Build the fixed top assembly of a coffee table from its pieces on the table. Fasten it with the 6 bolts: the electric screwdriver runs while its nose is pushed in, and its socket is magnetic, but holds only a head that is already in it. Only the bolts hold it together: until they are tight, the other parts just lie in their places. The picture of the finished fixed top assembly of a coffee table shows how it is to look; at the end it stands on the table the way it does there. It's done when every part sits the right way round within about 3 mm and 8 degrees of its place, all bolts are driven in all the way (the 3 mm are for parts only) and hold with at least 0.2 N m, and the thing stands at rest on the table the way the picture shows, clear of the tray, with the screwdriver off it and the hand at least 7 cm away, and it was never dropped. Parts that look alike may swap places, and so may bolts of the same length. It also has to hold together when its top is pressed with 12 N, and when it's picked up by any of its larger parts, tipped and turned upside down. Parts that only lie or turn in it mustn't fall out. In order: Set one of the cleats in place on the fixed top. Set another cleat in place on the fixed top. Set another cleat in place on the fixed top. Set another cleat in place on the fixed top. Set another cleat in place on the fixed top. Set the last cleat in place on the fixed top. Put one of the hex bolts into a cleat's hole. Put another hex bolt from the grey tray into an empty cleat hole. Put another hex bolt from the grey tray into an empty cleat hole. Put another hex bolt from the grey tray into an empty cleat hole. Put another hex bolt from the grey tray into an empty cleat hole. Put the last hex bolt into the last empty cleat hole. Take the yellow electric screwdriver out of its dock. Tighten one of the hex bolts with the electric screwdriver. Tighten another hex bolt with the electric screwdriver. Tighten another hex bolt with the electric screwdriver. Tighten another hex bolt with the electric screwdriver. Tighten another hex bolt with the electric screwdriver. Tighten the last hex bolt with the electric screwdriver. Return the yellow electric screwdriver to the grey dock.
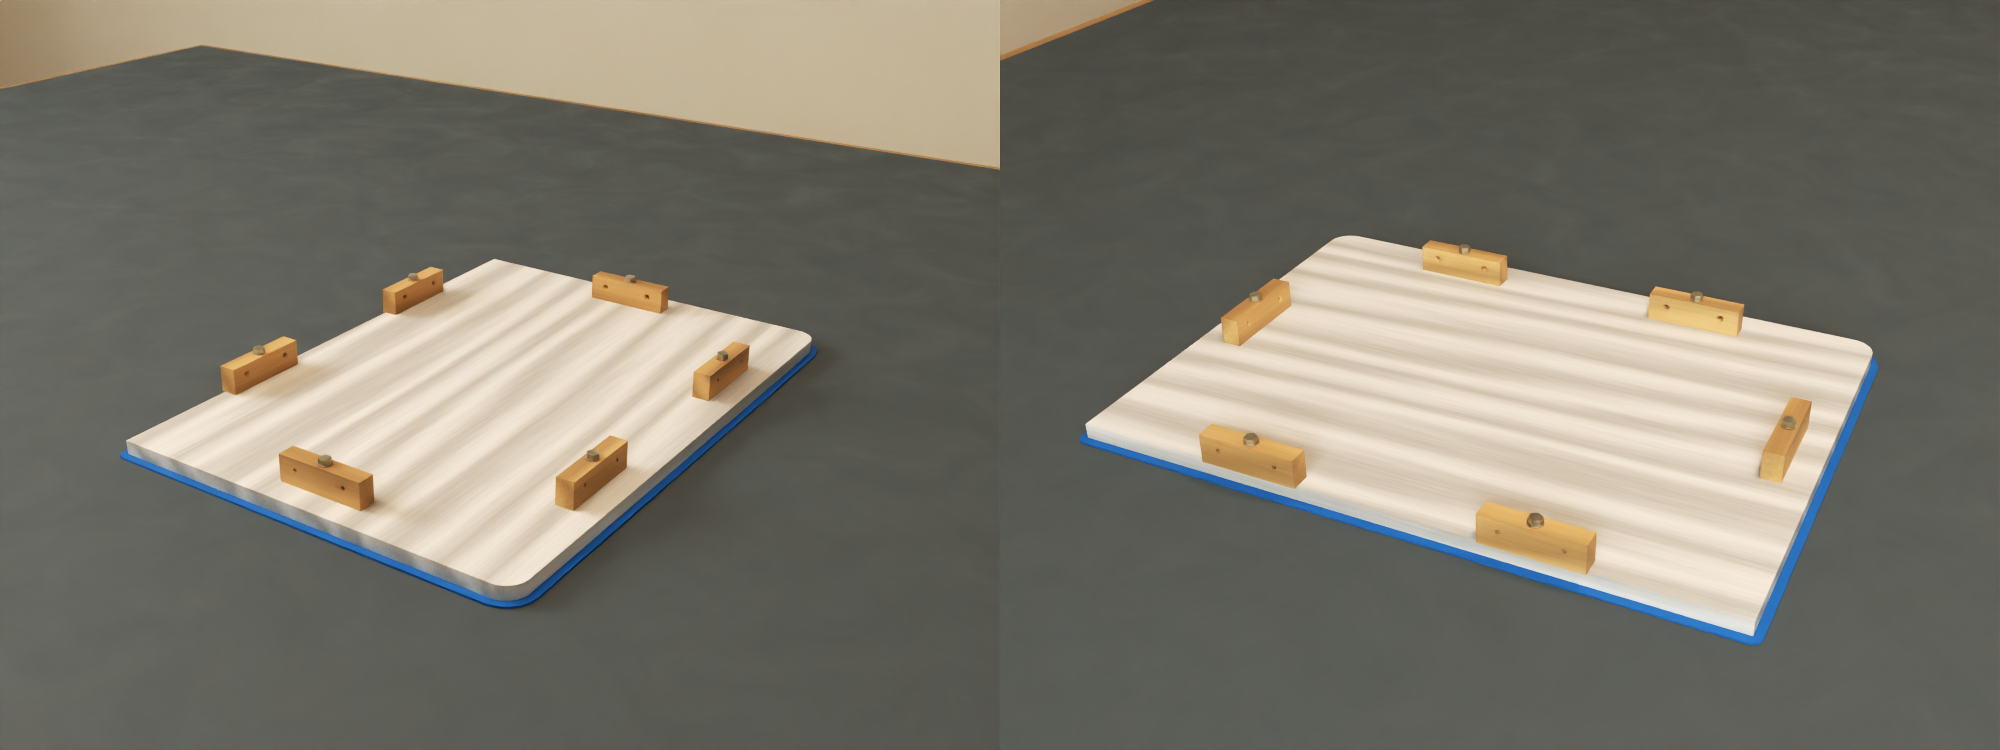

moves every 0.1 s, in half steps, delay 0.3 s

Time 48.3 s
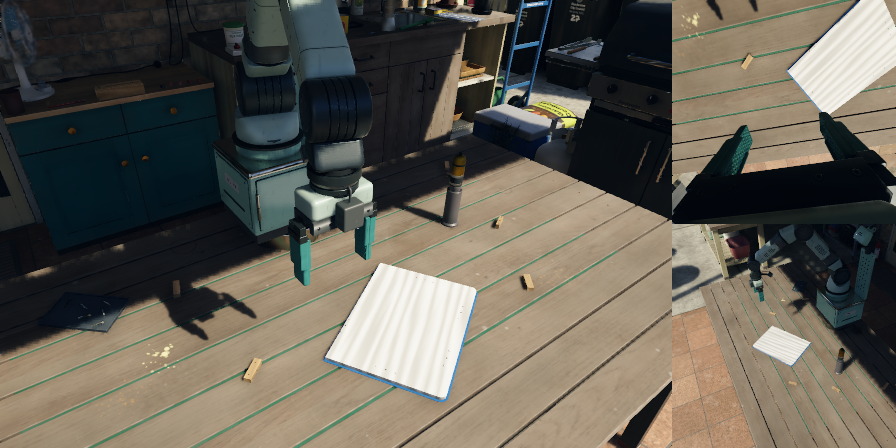C534 R498608383500600500582500557094e477507450

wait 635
R500504500
R500510500
R495522503501498498463
R487536510500494497500
R475546518502490494500
R459548531503482490500
R442548543503476484500
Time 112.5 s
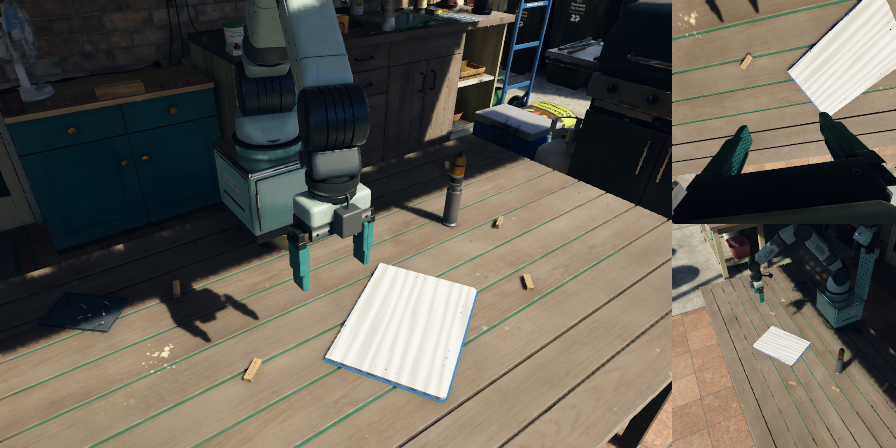C534 R496612384501600500581499558093e477508449

R435544550502472481500
R431540552502472481500
R431532552500472482500
R428530553500470482500
R427530554499470479500
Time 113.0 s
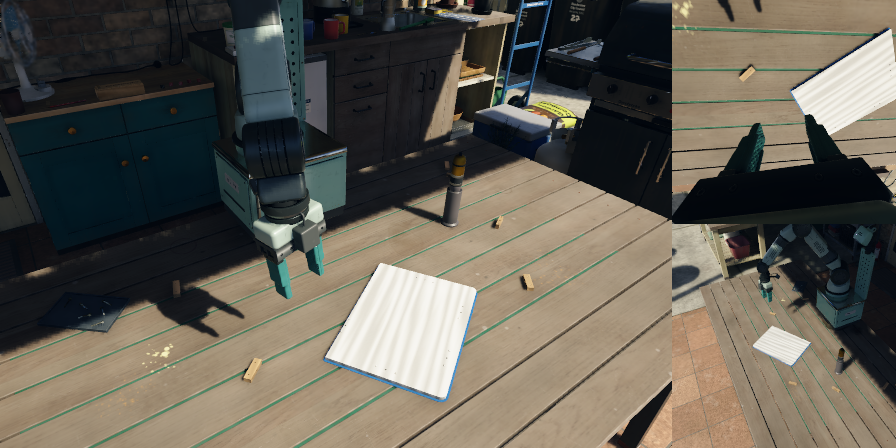C534 R481625395514599504566487574057e461508447

R429532555499470479500
R427532554496470479500
R427532554496470479500
R428530553496472479500
R430530554494472479500
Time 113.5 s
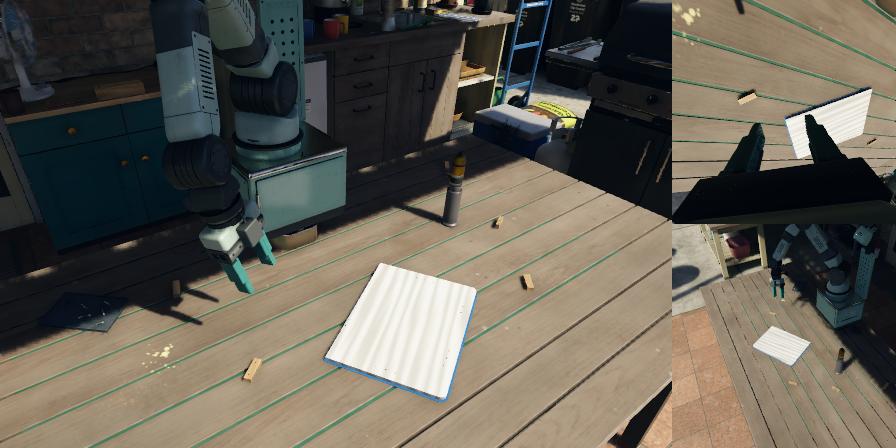C534 R461633409531595509539479589057e437510449

R432530555492472478500
R429530555492472478500
R427532554491474480500
R430532551491474480500
R431534549489474478500
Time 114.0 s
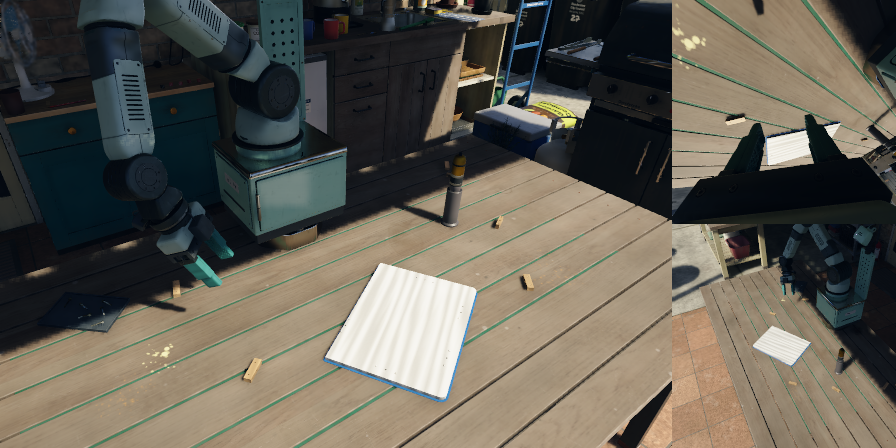C534 R442642424547587514509479597057e411519455

R430538551489476478500
R430542551488476477500
R434546549488478477500
R440550544490480481500
R451554538491484485500
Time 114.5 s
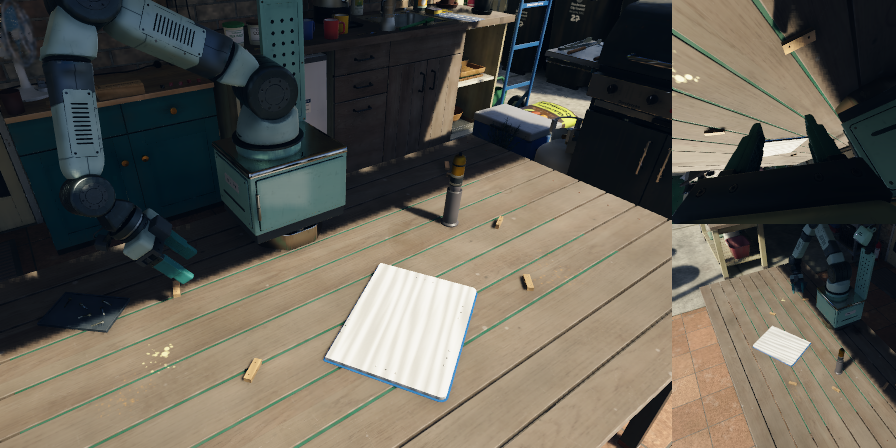C534 R422652438560578519483490598057e389535466

R471550523495490491500
R484544513497496495500
R493530505498498499500
R499518502
R500508500
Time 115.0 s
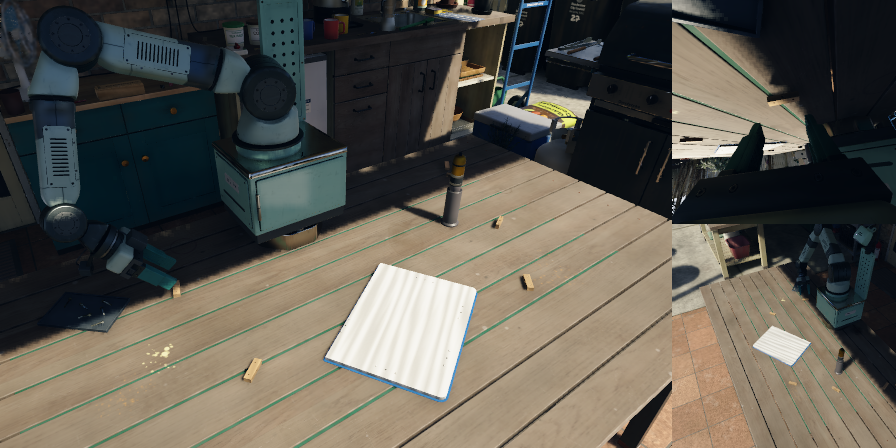C534 R411666446568570521470500595057e378552471

hold
hold
hold
hold
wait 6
R500502500
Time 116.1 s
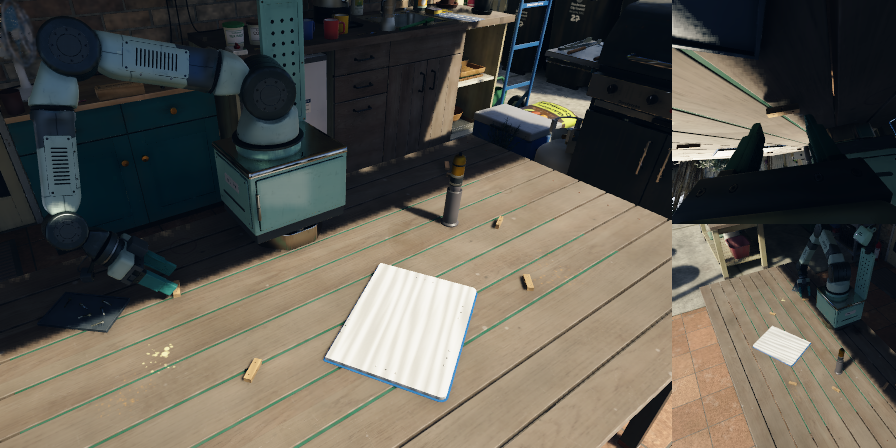C534 R411667446567571522470500595057e378554471

R500508500
R502512501
R502516501
R500516503
R500514503
R500512500
R500508500
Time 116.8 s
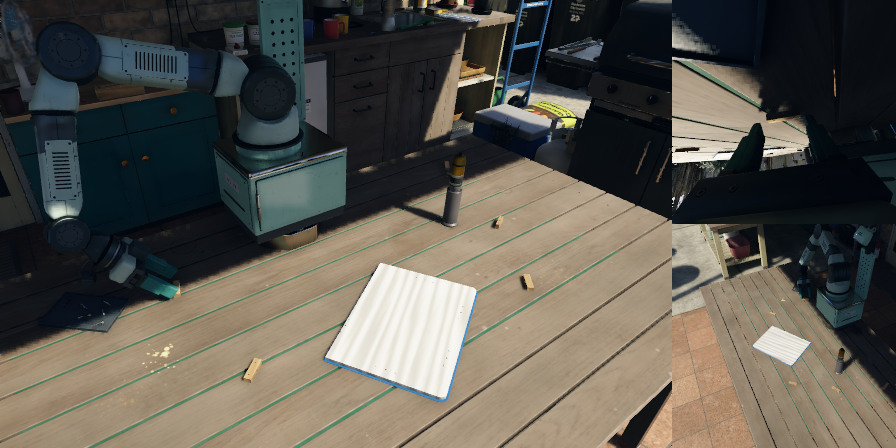C534 R411670446567571522470500595057e377556470

R500504500
hold
R500500500500500500460
R500500500500500500460
R500500500500500500460
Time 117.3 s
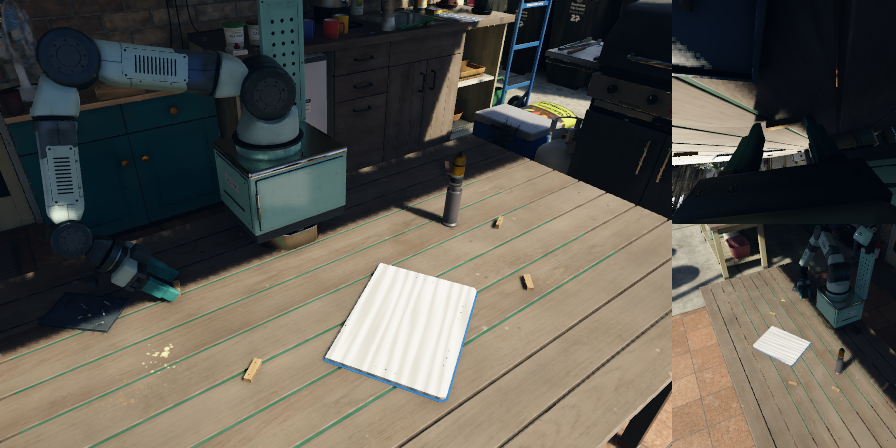C534 R411672446567571522470500595057e377558470

R500500500500500500460
R500500500500500500490
R500500500500500500490
R500500500500500500490
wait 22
R500498500
R500490500
R501480498
R508468494502502504500
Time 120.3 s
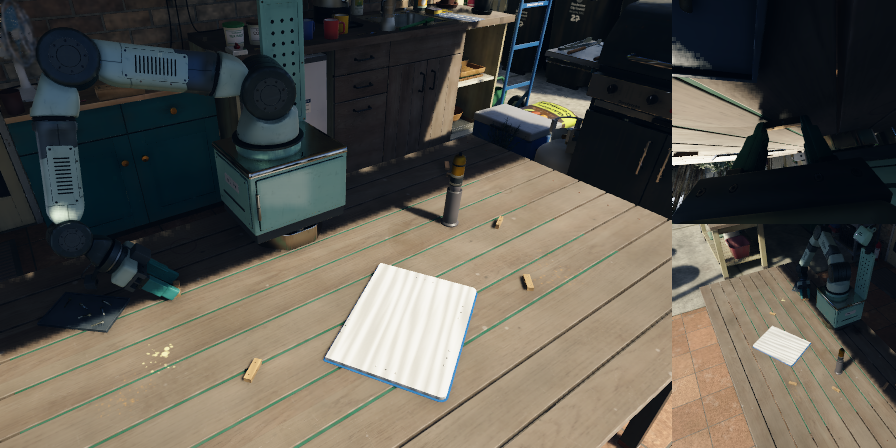C534 R411672446567571522470500595046e377558470

R519460487504502511500
R534460474506504521500
R548464464508508528500
R557470459509510530500
R561476457509510533500
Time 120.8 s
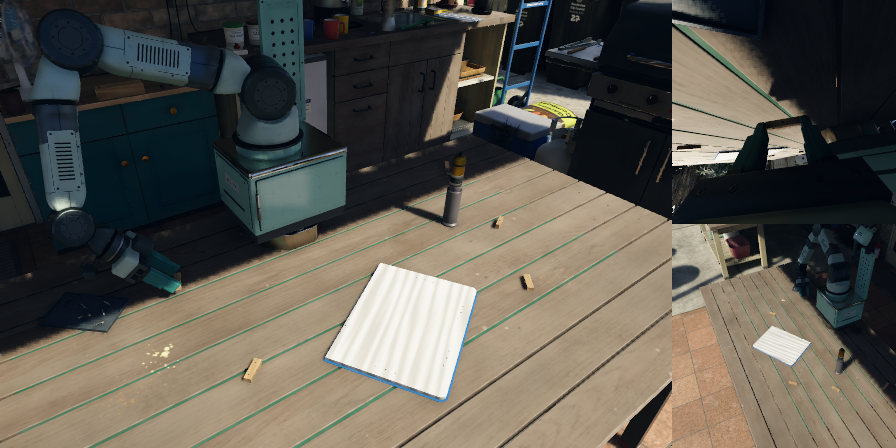C534 R415664443561576522472495596046e382546467

R564482460508510535500
R566486464508510535500
R569490463506512533500
R572492466506512533500
R573496467505512535500
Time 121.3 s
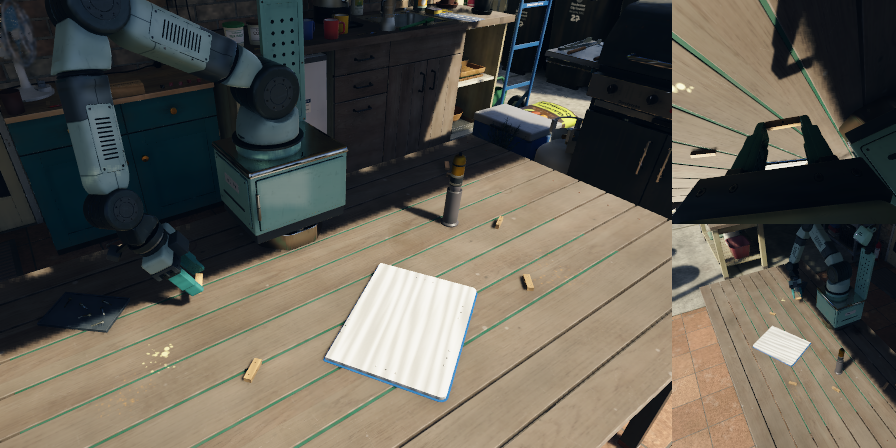C534 R434657432535591524487480597046e406529449

R573498467505512535500
R578498471503512534500
R576498474502512535500
R579498477502512535500
R583500478501512537500e667508495
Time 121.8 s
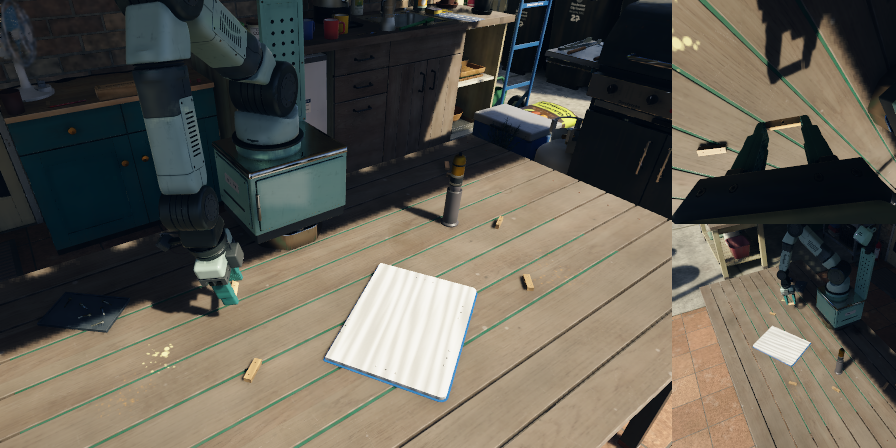C534 R453656424510596524504475597046e443522434

R582502479499512536500
R581504483498510534500
R585508487498510534500
R586510490498512534500
R583514493498512534500
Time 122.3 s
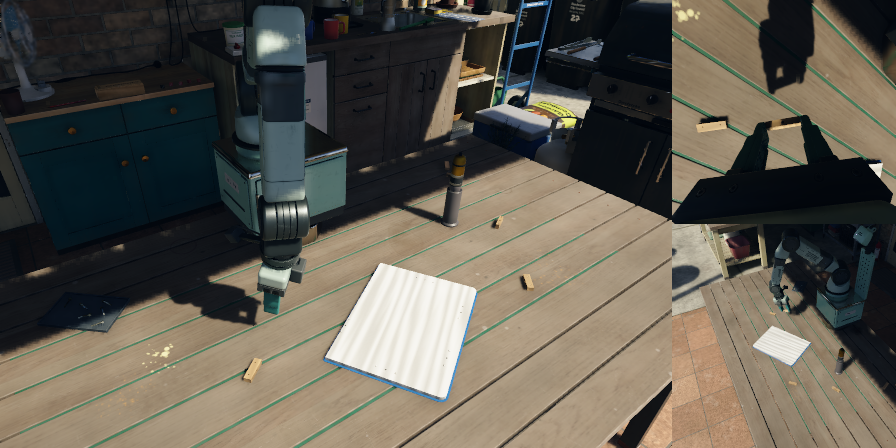C534 R474657419480595525523480595046e484525434

R585518497495510535500
R578522499495510532500
R568526502496508527500
R552534503496506520500
R532536503497504513500
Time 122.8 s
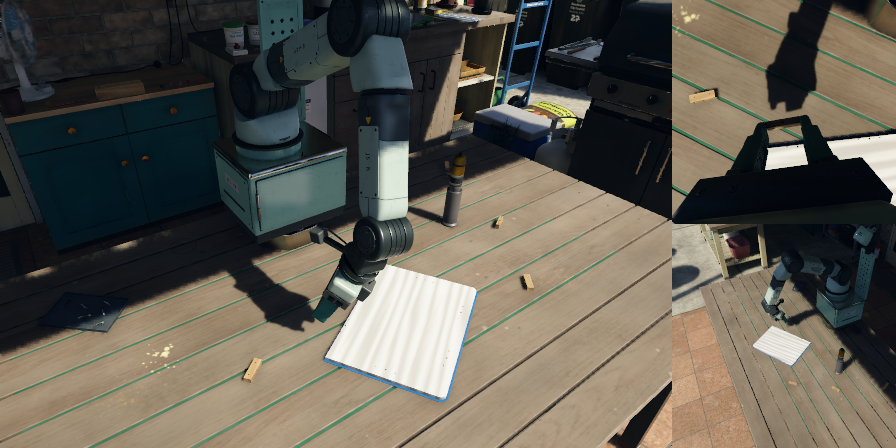C534 R497661417454585524537493593046e515539443

R514530501
R504518501
R500508500
hold
hold
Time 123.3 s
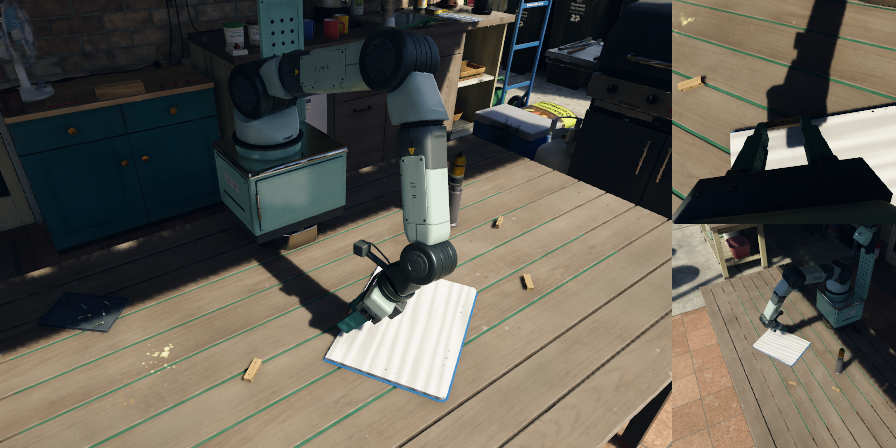C534 R505668418445580524540500591046e524552445

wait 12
R500502500
R500504500500500503500
R500506500
R500506500
R498506499
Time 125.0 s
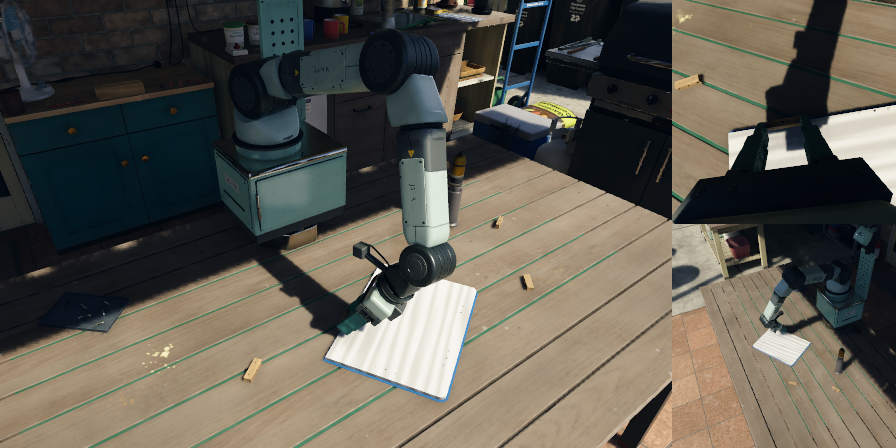C534 R505669418445580524540500591046e524552444

R500504500
R500504500
hold
R500502500
R500502500
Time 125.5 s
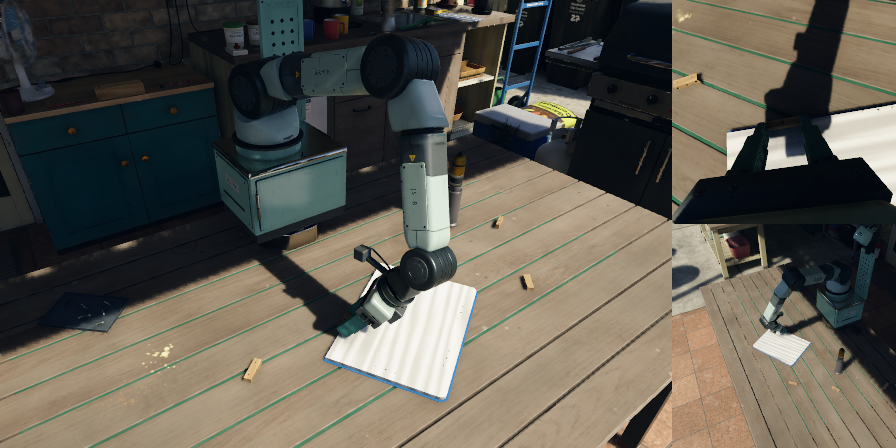C534 R505670418445580524540500591046e524554444

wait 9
R500500500500500500514
R500500500500500500511
hold
hold
hold
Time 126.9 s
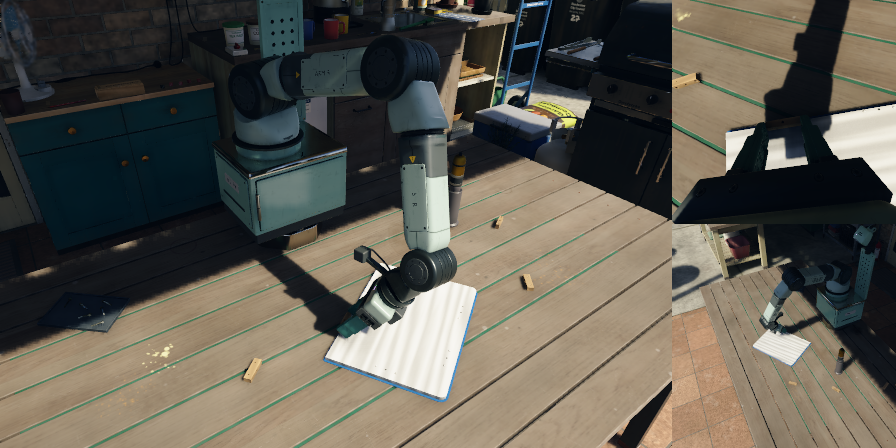C534 R505671418445580524540500591054e524554444

R500500500
Re506502505
hold
hold
hold
hold
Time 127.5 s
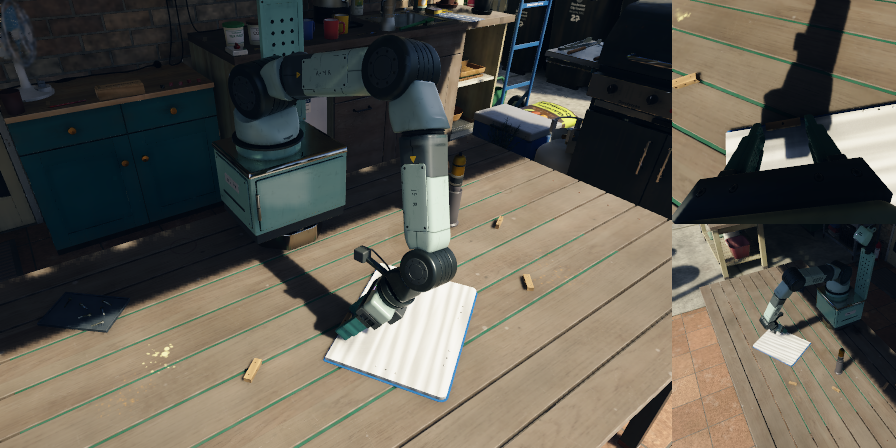C534 R505671418445580524540500591057e525554445

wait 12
R500498500
R500492500
R504480501
R513466506500498497500
R530458511499498494500
R556460517498496490500
R578466525496494486500
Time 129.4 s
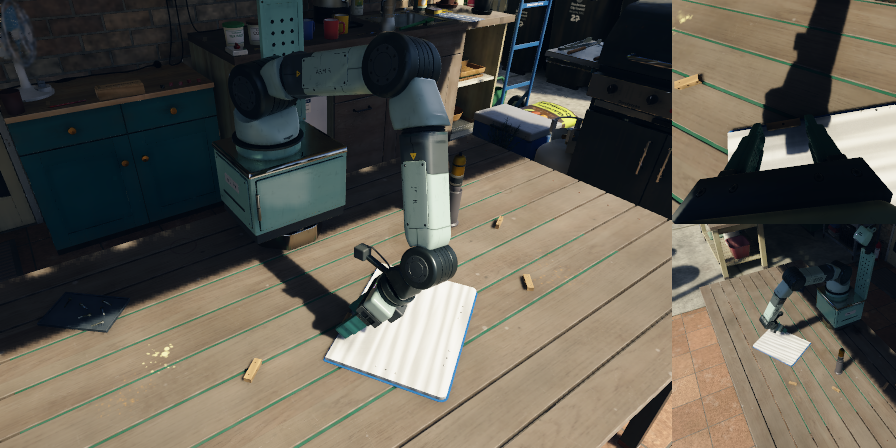C534 R505668418445580524540500592057e524550446

R590476529497494485500
R598482531497494482500
R601486531497494482500
R603488532497492482500
R601494534497492482500
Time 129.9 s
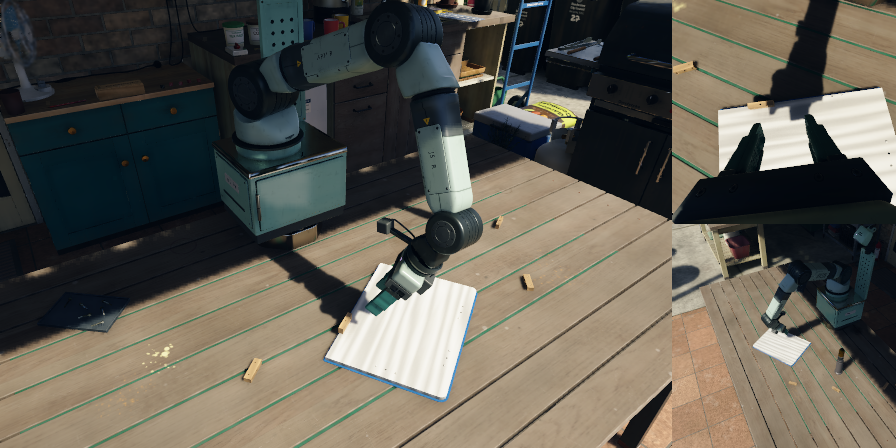C534 R524659425454586520536498593057e526541455

R601496534495492481500
R600496533495492481500
R604498534495492481500
R601500531494492482500
R601504534494492482500e527516533
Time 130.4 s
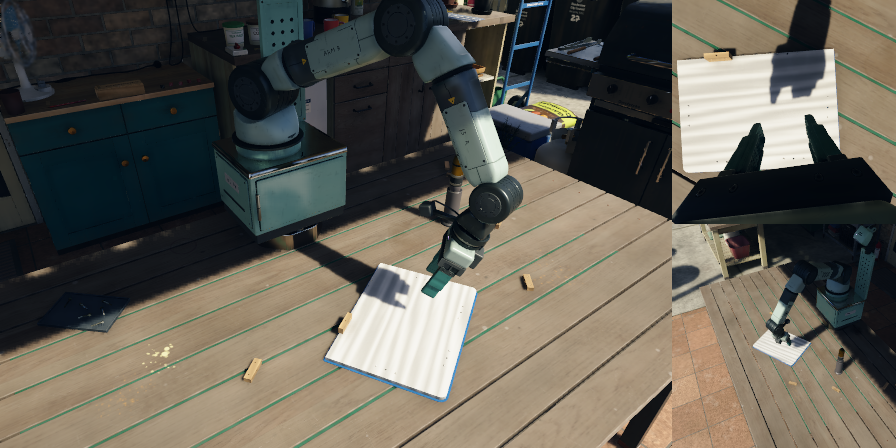C534 R552656434468594513528496596057e531539463

R604506534494492482500
R604508534494492482500
R603512535494492482500
R597518533494492482500
R591524531494492482500
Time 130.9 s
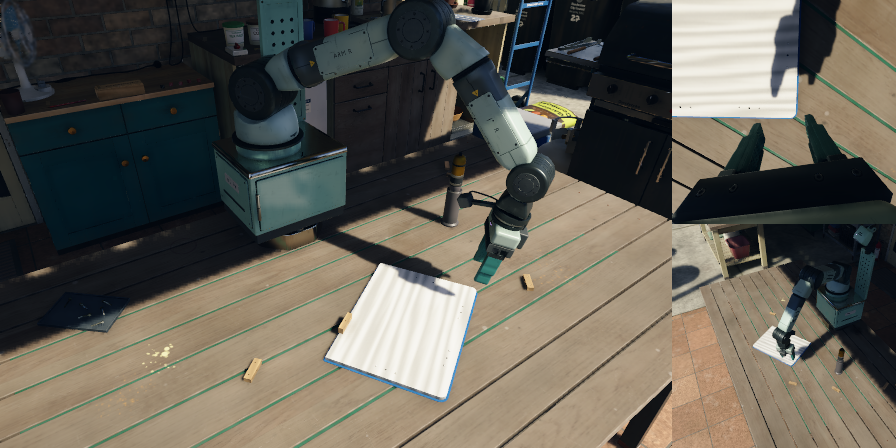C534 R580657444483598507520497598057e538545471

R579530526494492485500
R556536520496494489500
R537540512496498492500
R517532504498500496500
R504520501
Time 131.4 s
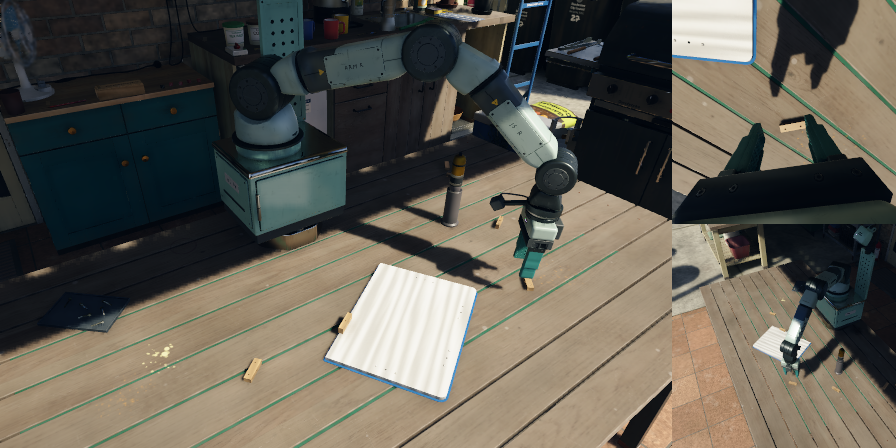C534 R604663452497600501512499599057e544557476

R500508500
hold
hold
hold
hold
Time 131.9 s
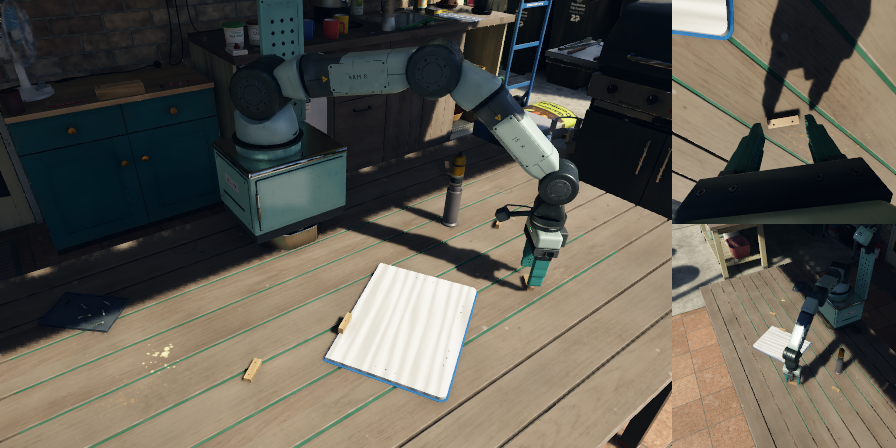C534 R607669454500600500512500599057e545562477

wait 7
R500502500
R500506500
R500512497
R500516497
R498516499
R500514500
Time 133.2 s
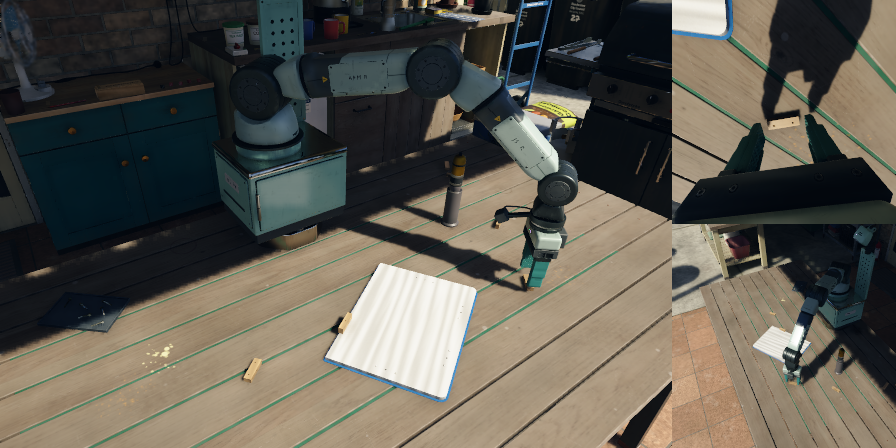C534 R607670453500600500512500599057e545563477

R500514500
R500510500
R500506500
hold
hold
